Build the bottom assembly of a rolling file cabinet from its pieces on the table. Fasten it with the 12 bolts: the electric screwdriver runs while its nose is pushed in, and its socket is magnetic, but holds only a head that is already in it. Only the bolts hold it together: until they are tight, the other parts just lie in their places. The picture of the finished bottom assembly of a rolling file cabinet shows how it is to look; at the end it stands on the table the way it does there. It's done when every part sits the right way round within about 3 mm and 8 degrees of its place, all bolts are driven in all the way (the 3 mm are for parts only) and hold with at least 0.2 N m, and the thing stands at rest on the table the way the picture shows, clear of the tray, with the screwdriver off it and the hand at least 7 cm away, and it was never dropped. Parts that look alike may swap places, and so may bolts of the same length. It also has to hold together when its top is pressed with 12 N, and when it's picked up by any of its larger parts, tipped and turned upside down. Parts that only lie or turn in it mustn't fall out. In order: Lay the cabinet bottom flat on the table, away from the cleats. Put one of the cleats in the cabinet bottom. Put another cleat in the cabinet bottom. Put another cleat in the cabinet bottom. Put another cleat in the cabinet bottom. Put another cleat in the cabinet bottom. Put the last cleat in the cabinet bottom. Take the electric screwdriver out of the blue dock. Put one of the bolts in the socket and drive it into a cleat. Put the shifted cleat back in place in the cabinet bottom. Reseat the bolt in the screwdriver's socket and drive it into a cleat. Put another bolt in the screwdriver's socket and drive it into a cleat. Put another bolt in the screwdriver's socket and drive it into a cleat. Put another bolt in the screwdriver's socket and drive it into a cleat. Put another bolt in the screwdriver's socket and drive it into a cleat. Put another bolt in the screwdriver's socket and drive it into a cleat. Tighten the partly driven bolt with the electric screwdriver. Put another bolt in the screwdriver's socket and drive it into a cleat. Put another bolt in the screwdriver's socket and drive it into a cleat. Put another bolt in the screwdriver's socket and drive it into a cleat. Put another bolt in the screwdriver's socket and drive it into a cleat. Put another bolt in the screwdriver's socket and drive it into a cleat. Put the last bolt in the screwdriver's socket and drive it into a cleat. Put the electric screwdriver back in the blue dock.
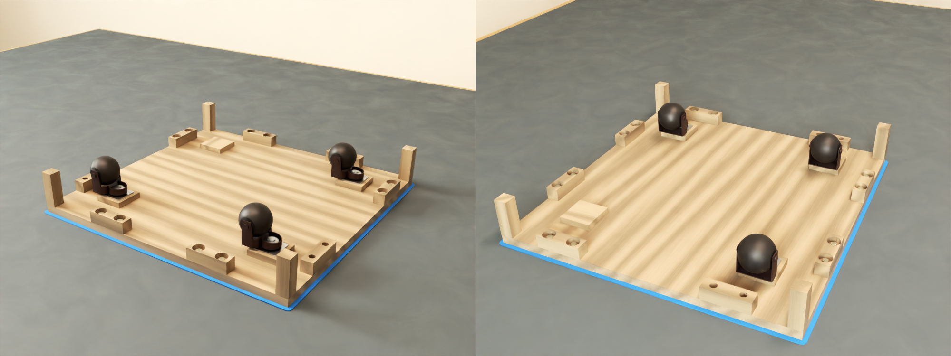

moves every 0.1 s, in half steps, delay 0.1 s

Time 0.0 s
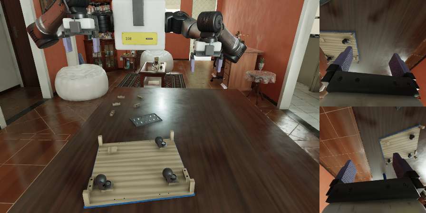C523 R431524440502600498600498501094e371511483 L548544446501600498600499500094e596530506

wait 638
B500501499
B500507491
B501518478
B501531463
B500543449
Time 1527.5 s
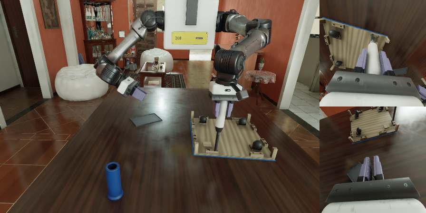C523 R486574456583553483481498402009e420557540 L559574407497600499400497500029e606507470

L502508501
hold
hold
hold
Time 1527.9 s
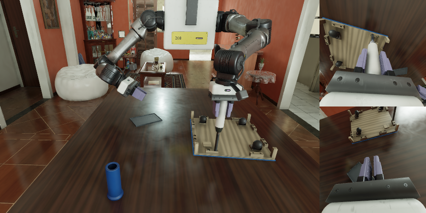C523 R486574456583553483481498402009e420557540 L559574407497600499400497501029e606507470

hold
hold
L500508500
hold
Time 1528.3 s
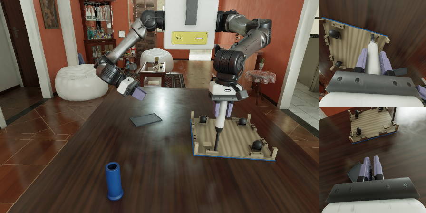C523 R486574456583553483481498402009e420557540 L559574407497600499400497501029e606508470

hold
hold
hold
hold
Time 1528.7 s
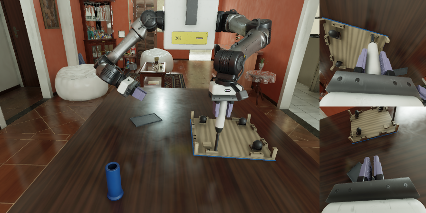C523 R486574456583553483481498402009e420557540 L559574407497600499400497500029e606508470

hold
hold
hold
hold
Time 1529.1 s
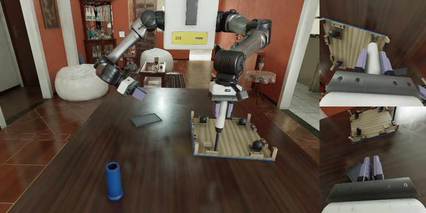C523 R486574456583553483481498402009e420557540 L559574407497600499400497501029e606508470

hold
hold
hold
hold
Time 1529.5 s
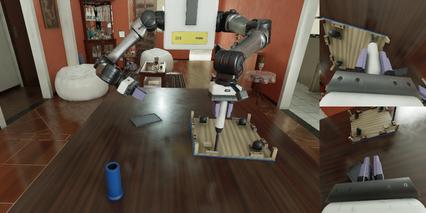C523 R486574456583553483481498402009e420557540 L559574407497600499400497501029e606508470

L502508501
hold
hold
hold
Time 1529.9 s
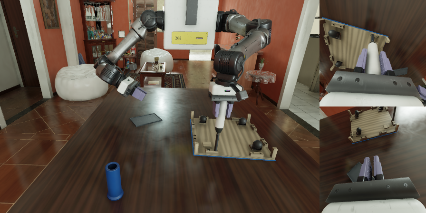C523 R486573456583553483481498402009e420557540 L559574407497600499400497501029e606508470

hold
L500508500
hold
L500508500
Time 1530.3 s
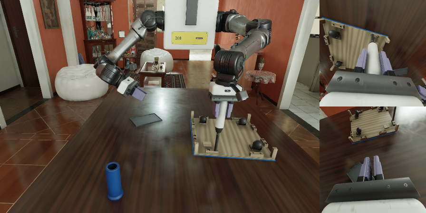C523 R486574456583553483481498402009e420557540 L559574407497600499400497501029e606508470

hold
hold
L500508500
hold
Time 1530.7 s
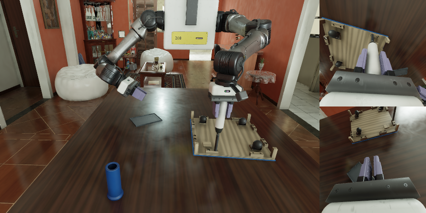C523 R486574456583553483481498402009e420557540 L559574407497600499400497501029e606508470

hold
hold
L502508501
hold
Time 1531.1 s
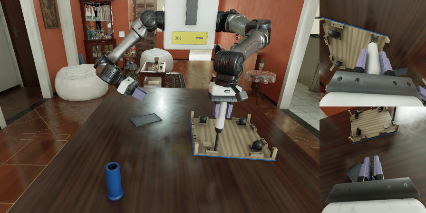C523 R486574456583553483481498402009e420557540 L559575407497600499400497500029e606508470

hold
hold
L499506502
L497506501
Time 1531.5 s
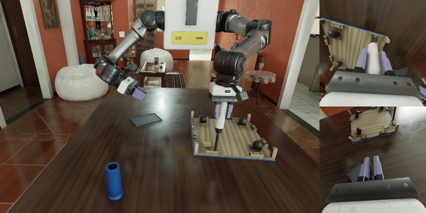C523 R486574456583553483481498402009e420557540 L559575407497600499400497500029e606508470

hold
hold
hold
hold
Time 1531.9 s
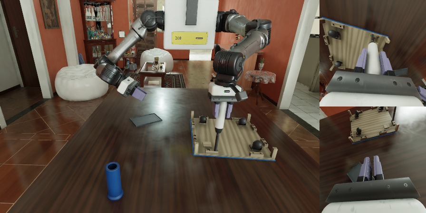C523 R486574456583553483481498402009e420557540 L559575407498600499400498500029e606508470

hold
hold
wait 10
L500502500
L502492501
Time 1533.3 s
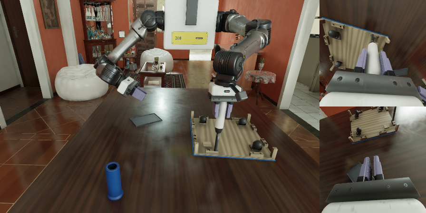C523 R486574456583553483481498402009e420557540 L559575407498600499400498501029e606508470

L502484501
L502474501
L501464498
L499460497e503472497
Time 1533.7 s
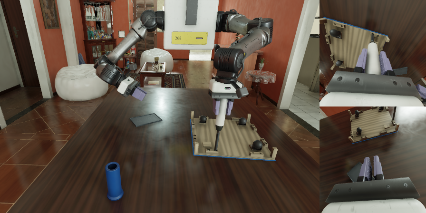C523 R486574456583553483481498402009e420557540 L559571407498600498400498501029e607507470

L498468499
hold
hold
hold
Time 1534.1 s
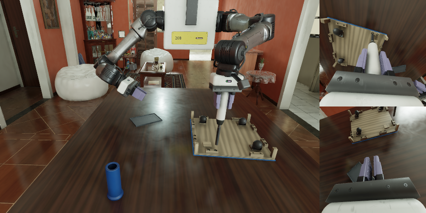C523 R486574456583553483481498402009e420557540 L559566407497600498400497501029e608502470

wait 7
L498498499
L487502500
L475508504
L466512505
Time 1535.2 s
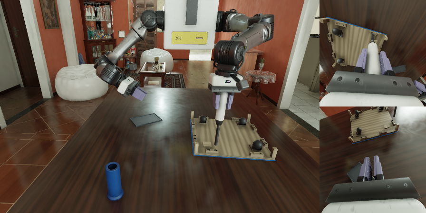C523 R486574456583553483481498402009e420557540 L558567407497600498400497501029e607503470

L467512503
L478506501
L492502499
hold
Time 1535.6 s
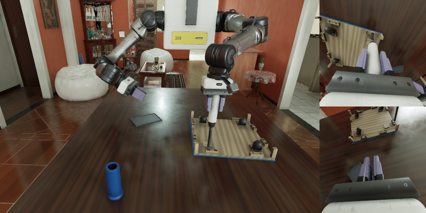C523 R486574456583553483481498402009e420557540 L552569408498600498400498501029e602505470

hold
hold
L500498500
hold
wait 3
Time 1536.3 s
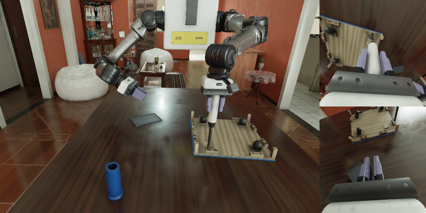C523 R486574456583553483481498402009e420557540 L552569408497600498400497501029e602505470

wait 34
L500500500
L500504500
L501510498
L501512498
L499510497
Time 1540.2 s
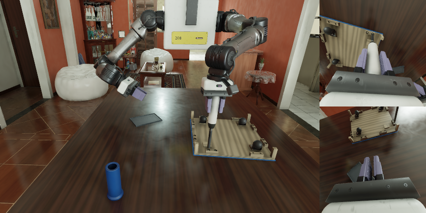C523 R486574456583553483481498402009e420557540 L552571408497600498400497501029e602506470

L499504497
hold
hold
hold
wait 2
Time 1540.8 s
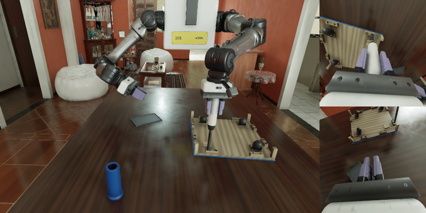C523 R486574456583553483481498402009e420557540 L552572407497600498400497501029e601507470

hold
L502502501
L504504501
L504506501
hold
L500502500
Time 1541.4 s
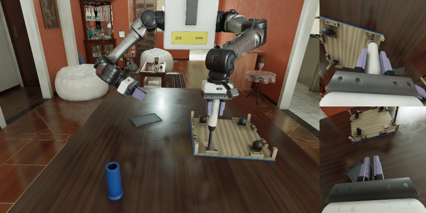C523 R486574456583553483481498402009e420557540 L553573408497600498400497500029e602507470

hold
L500504500
L500506500
L498510499
L498512499
L498512499
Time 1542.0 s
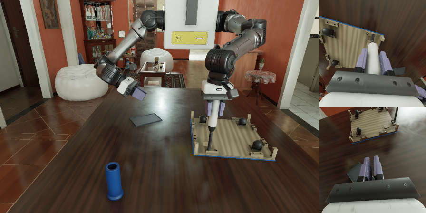C523 R486574456583553483481498402009e420557540 L553573407498600499400498500029e601508470

L500512500
L500512500
L500512500
hold
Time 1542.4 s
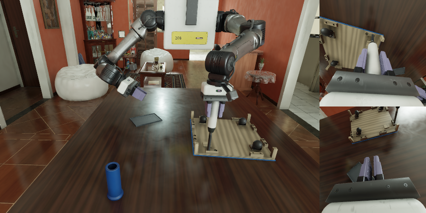C523 R486574456583553483481498402009e420557540 L552575407498600499400498500029e600508470

L500508500
hold
hold
hold
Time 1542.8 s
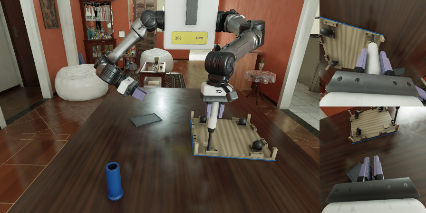C523 R486574456583553483481498402009e420557540 L552575407498600499400498500029e600509470

hold
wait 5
L499502502
L499492502
L498482499
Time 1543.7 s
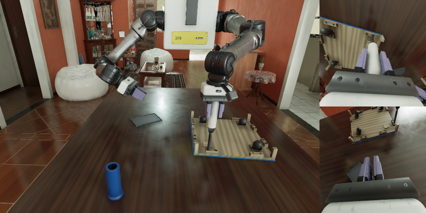C523 R486574456583553483481498402009e420557540 L552574407498600499400498500029e600509470

L498474499
L498462499e505472498
Re501502498 L500462500
L500472500
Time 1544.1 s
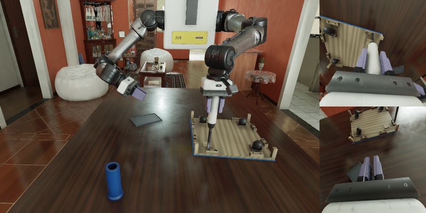C523 R486573456583553483481498402009e420557541 L552569408498600498400498501029e601506470

hold
hold
hold
hold
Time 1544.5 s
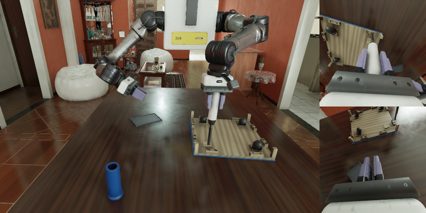C523 R486573456583553483481498402009e420558540 L552567408497600498400497501029e602504470

hold
R500500500
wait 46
R503500499 L500494500
R515494488 L500476500
R530488474 L502450501e510466497
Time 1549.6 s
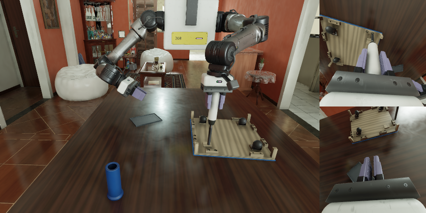C523 R486574456583553483481498402009e420558540 L552567408498600498400498501029e602504470

R547480455 L503426499500496500500
R560472442 L504414499500492500500
R568470439 L506426502500484500500
R566470442 L510446501500474500500
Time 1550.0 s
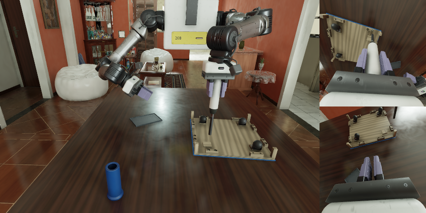C523 R495570448583553483481498402009e426559531 L552554408497600498400497498029e605496469

R554476453 L511466504500466500500e513474500
R540482465 L513472505500464500500
R522490480 L511478504500468500500
L509486503500476500500
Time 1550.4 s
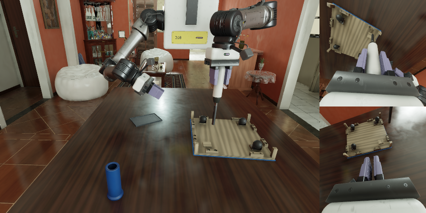C523 R506565438583553483481498402009e435558519 L554545409498600498403497477029e608490470

L503492503500488500500
hold
hold
L501498498
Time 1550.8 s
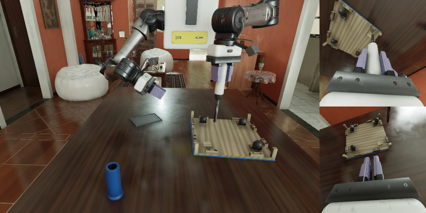C523 R507564437583553483481498402009e436559518 L555543410498600498406498466029e609489470

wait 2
L500498500
B500499498
B500495489
B500488474
